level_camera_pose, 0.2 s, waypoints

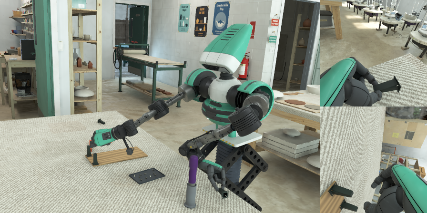R -279 563 1349, -42 57 70, -85 1 -52, 19, tips 15 23 125, 15 71 126, 6 43 74, -10 40 66, -21 39 60. L 286 637 1128, 18 71 -68, -97 0 -26, 3, tips 16 -33 124, 16 -57 126, 7 -45 63, -10 -43 56, -22 -42 51. Base. Camera 686, 1 25 97, 100 -5 0
R430641587458557570415501448019t500500500i500500500m500500500r500500500l500500500 L571659532518571432403500474003t500500500i500500500m500500500r500500500l500500500 B500500500

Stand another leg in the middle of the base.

Rl500500499 L572657532519571432403500474000t501488496i502512496
